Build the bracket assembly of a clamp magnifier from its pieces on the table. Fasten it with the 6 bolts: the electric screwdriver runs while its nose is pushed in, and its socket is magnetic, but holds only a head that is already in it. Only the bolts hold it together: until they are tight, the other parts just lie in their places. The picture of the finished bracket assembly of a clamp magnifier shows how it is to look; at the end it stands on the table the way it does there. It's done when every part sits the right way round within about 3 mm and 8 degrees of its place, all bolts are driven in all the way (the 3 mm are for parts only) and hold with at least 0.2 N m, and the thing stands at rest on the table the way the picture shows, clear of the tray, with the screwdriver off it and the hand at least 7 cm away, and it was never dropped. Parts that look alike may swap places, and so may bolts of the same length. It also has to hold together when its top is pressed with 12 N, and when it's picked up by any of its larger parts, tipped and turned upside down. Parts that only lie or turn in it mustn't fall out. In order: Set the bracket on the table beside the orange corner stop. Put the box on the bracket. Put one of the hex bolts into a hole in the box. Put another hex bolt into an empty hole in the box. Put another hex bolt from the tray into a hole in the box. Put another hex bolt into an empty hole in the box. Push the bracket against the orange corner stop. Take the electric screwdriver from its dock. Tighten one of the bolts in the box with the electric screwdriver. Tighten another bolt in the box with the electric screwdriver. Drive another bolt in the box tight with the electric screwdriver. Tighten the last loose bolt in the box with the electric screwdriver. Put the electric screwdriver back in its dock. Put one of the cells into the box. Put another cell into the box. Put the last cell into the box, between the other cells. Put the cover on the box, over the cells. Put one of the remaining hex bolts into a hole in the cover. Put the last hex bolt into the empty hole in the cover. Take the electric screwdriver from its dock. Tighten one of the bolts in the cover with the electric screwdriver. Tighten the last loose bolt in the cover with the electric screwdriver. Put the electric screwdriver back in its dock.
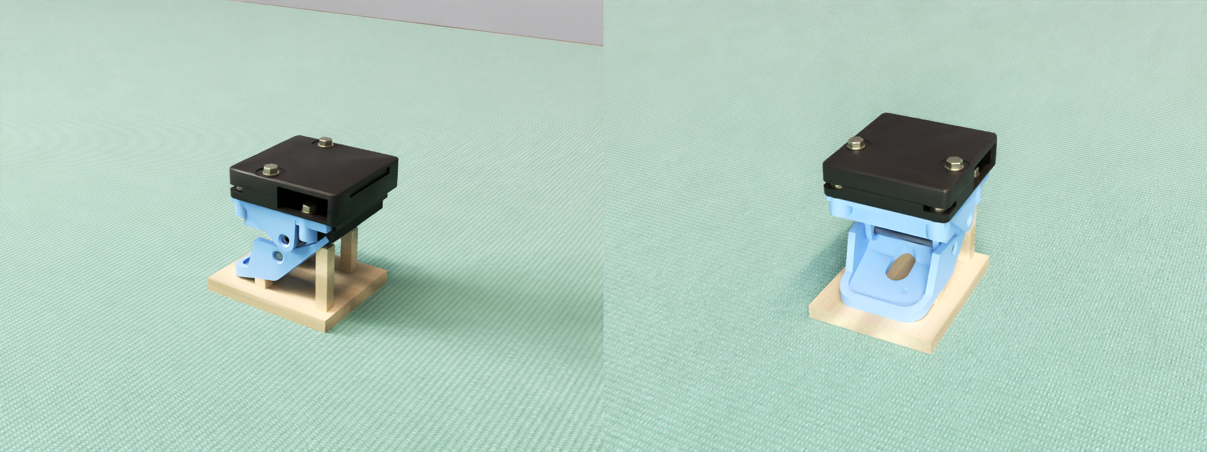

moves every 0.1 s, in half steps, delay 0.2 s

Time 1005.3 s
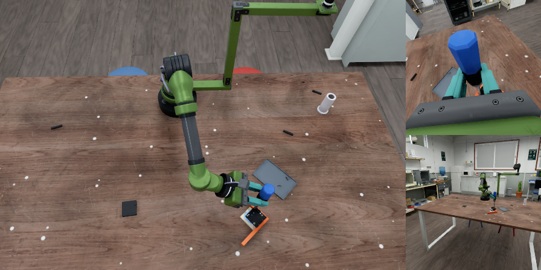C559 R549707319589546493491502400032e482643389

hold
hold
hold
hold
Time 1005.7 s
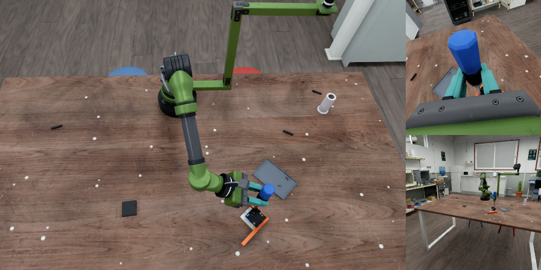C559 R549707319589546493491502400032e482643389

hold
hold
hold
hold
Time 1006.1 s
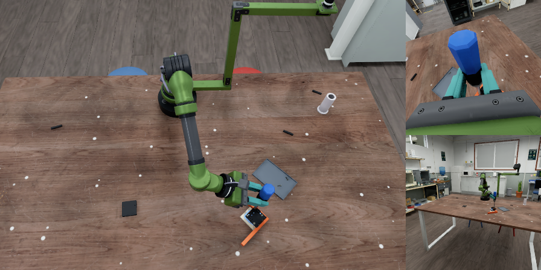C559 R549707319589546493491502400032e482643389

R503520496
hold
hold
hold
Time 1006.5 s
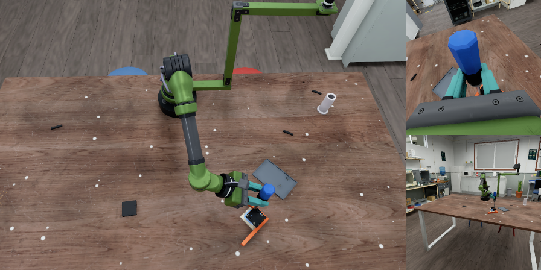C559 R549707319589546493491502400032e482643389

hold
hold
hold
hold
R503522496
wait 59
R502520495497500499500
R498520488508500498500
R492520477519502494500
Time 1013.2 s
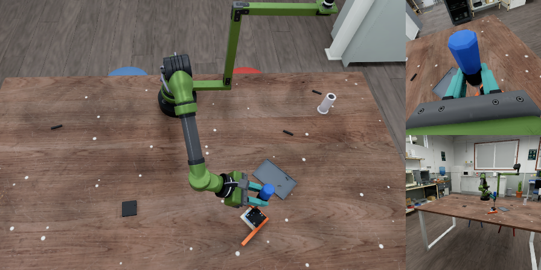C559 R549707319589546493491502400032e482643389

R491520468528502493500
R491522464533500493500
R492524465531500494500
R493522467528502493500
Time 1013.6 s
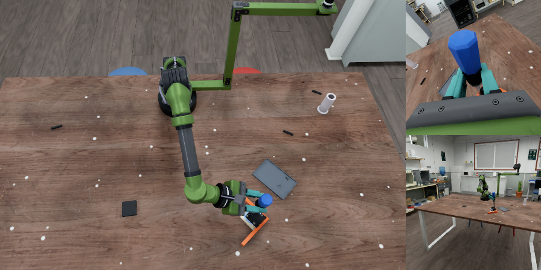C559 R547708313591541502492524403032e480653381

R495520475521502497500
R496514481513502499500
R496506489
R496500493
